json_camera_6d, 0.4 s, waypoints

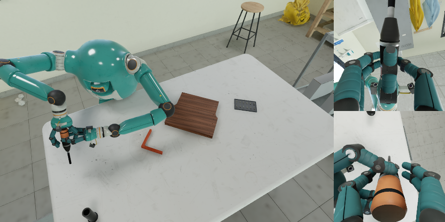R -494 154 996, -4 90 43, -95 10 -30, 56, tips 0 -37 145, 12 36 147, -12 36 146. L -492 128 983, -95 11 -29, 31 41 -86, 28, tips 0 22 145, 12 -23 146, -12 -23 146. Base. Camera 1065, -1 -64 -77
{"right": {"position": [-0.494, 0.154, 0.996], "rotation": [0.312, 0.416, -0.854, -0.949, 0.101, -0.297], "gripper": 0.056, "thumb": [0.000, -0.037, 0.145], "index": [0.012, 0.036, 0.147], "middle": [-0.012, 0.036, 0.146]}, "left": {"position": [-0.492, 0.128, 0.983], "rotation": [-0.021, 0.904, 0.427, 0.311, 0.412, -0.857], "gripper": 0.028, "thumb": [0.000, 0.022, 0.145], "index": [0.012, -0.023, 0.146], "middle": [-0.012, -0.023, 0.146]}, "base": [0.000, 0.000, 0.000]}

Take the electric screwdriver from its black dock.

{"right": {"position": [-0.495, 0.167, 1.003], "rotation": [0.311, 0.416, -0.855, -0.950, 0.101, -0.297], "gripper": 0.056, "thumb": [0.000, -0.038, 0.146], "index": [0.012, 0.036, 0.147], "middle": [-0.012, 0.036, 0.147]}, "left": {"position": [-0.492, 0.128, 0.984], "rotation": [-0.020, 0.904, 0.427, 0.311, 0.412, -0.857], "gripper": 0.013, "thumb": [0.000, -0.008, 0.132], "index": [0.012, 0.003, 0.135], "middle": [-0.012, 0.004, 0.135]}, "base": [0.000, 0.000, 0.000]}
